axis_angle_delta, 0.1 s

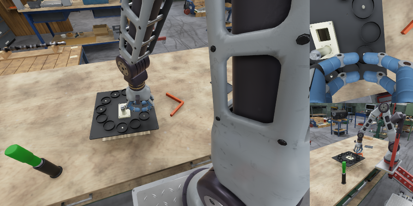R 679 123 154, 12 -4 -99, -23 -97 2, 6, tips 19 -11 131, 18 11 131, -18 11 131, -18 -11 131. Base. Head -16 48. Camera 289 168 614, 64 -18 -74, -27 -96 0

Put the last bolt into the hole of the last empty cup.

position: 1.1 -4.8 0.2; rotation: -0.73 -0.14 -0.67 1.5; gripper: 0.6; index: 0.0 0.0 0.0; middle: 0.0 0.0 0.0; ring: 0.0 0.0 0.0
base: 0.0 0.0 0.0
